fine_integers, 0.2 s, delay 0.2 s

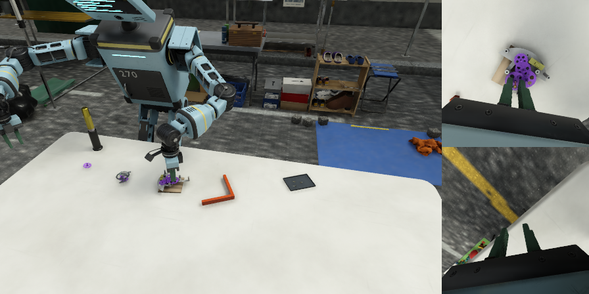R 540 -427 102, 0 0 -100, -86 50 0, 31. L 540 327 46, 1 -3 -100, -88 -48 0, 12. Base. Camera 1324 721 818, -79 -19 -59, -23 97 -1
54007,-42676,10185,-15633,27237,10,3120,53972,32703,4648,26908,-15872,396,1243,0,0,0

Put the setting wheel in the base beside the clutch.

53549,-38728,9470,-11079,29384,13,4679,54074,33532,7088,26911,-15867,400,1243,7,16,0
